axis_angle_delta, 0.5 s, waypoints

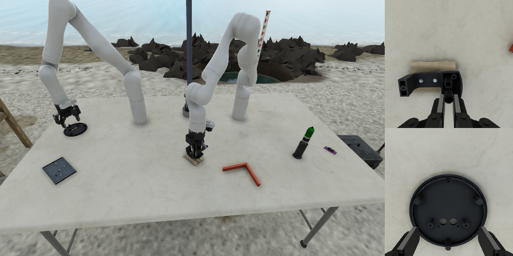R 123 -723 53, 0 -1 -100, 84 -55 0, 78. L 448 -6 89, 0 0 -100, 80 60 0, 11. Camera 1085 -98 741, -78 9 -62, 9 100 2

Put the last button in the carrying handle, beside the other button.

left position: 0.0 0.0 -0.9; rotation: 0.01 0.03 1.00 1.8; gripper: 0.0
